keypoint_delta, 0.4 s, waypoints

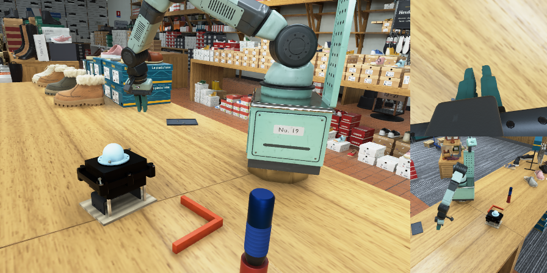R -245 273 1141, 3 95 31, 100 -1 -6, 12. Camera 389, 1 32 95, 100 -4 0

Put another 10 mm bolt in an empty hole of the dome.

R571542627514490525513490517
